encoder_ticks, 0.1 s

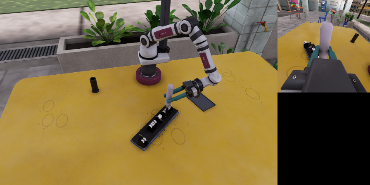R joints -34 52 94 -93 111 112, 380 13 165, 8 -95 -29, -100 -9 4, 29. Camera 1053 -237 860, -73 11 -68, 18 98 -2
1659,2639,3116,992,3313,3324,29

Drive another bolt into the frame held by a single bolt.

1659,2641,3114,991,3312,3324,0
